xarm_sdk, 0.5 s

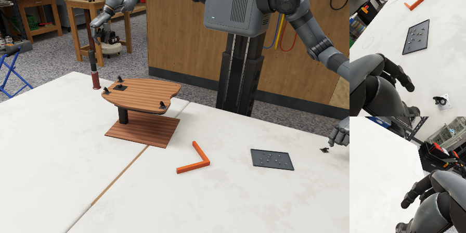R 470 -505 1054, 0 -1 -100, 96 -26 0, 12, tips 17 26 123, 25 67 125, 6 44 75, -13 40 67. L 226 587 829, 0 0 -100, -90 43 0, 14, tips 17 -25 124, 25 -67 125, 6 -44 75, -13 -40 66. Base. Camera 1202 561 1406, -66 -53 -54, -63 77 2
right.set_servo_cartesian([470.3, -505.0, 1053.7, 179.9, 0.6, 74.8])
right.set_gripper_position(111)
right.move_thumb(16.8, 26.2, 122.9)
right.move_index(25.3, 66.7, 124.6)
right.move_middle(5.6, 43.7, 74.7)
right.move_ring(-13.1, 40.1, 66.7)
left.set_servo_cartesian([225.9, 586.6, 829.1, 180.0, -0.1, -115.6])
left.set_gripper_position(121)
left.move_thumb(16.6, -25.4, 123.5)
left.move_index(25.4, -67.3, 124.8)
left.move_middle(5.6, -43.8, 74.7)
left.move_ring(-13.1, -40.1, 66.3)
base.move(0.0, 0.0, 0.0)

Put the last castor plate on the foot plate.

right.set_servo_cartesian([470.4, -505.1, 1053.6, 179.9, 0.6, 74.8])
right.set_gripper_position(113)
right.move_thumb(16.8, 26.2, 123.0)
right.move_index(25.5, 66.3, 124.6)
right.move_middle(5.6, 43.9, 74.4)
right.move_ring(-13.1, 40.0, 66.8)
left.set_servo_cartesian([213.6, 566.9, 803.6, 180.0, -0.1, -115.4])
left.move_thumb(16.6, -25.5, 123.6)
left.move_middle(5.6, -43.8, 74.4)
left.move_ring(-13.3, -40.1, 66.4)
base.move(-0.1, 0.0, 0.0)
